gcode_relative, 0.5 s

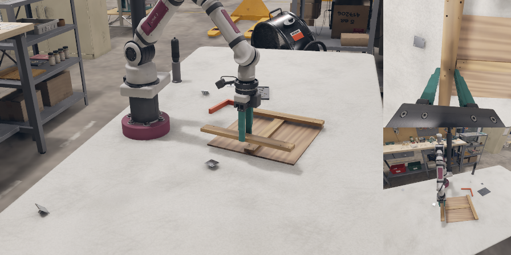R 384 -124 842, 0 0 -100, 26 97 0, 34. Camera 624 -1317 1419, -30 86 -41, 95 31 -4

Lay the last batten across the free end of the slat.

G91 G1 X0.6 Y5.2 Z-2.8 A0.1 B0.1 C1.1 S0.0
